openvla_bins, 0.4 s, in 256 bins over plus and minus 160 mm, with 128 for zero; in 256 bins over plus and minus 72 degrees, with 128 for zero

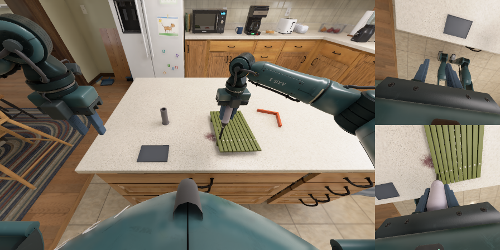R 166 -37 533, -1 70 71, 100 -2 3, 33. L -263 13 345, 0 71 71, 100 0 0, 40. Base. Head 0 45. Camera 555, 0 -71 -71

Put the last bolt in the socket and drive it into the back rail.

128 129 129 128 128 128 1 128 128 128 128 128 128 93 128 128 128 128 128
